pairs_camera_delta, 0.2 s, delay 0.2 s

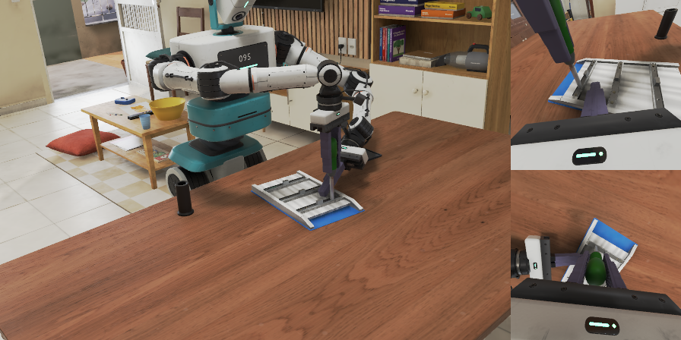R 210 -12 1535, 8 92 38, -61 34 -71, 35. L 197 61 1609, -51 74 -45, -79 -18 59, 0. Base. Camera 722, -7 -92 -39

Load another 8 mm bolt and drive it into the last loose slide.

R: position x=+0 y=+6 z=+3 rotation rx=+0.2 ry=+0.0 rz=+0.0 grip=-35 | L: position x=+0 y=+4 z=+2 rotation rx=+0.5 ry=+0.1 rz=-0.1 | base forward=+0 left=+0 turn_left=+0.0
